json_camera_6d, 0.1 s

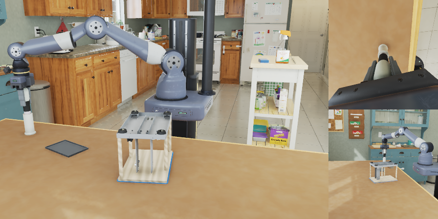R -610 -33 1334, 1 96 29, 11 -29 95, 34. Base. Camera 484, 0 -96 -28
{"arm": {"position": [-0.610, -0.033, 1.334], "rotation": [-0.994, -0.023, 0.104, 0.106, -0.289, 0.951], "gripper": 0.034}, "base": [0.000, 0.000, 0.000]}

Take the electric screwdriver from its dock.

{"arm": {"position": [-0.610, -0.061, 1.326], "rotation": [-0.994, -0.024, 0.104, 0.106, -0.287, 0.952], "gripper": 0.000}, "base": [0.000, 0.000, 0.000]}
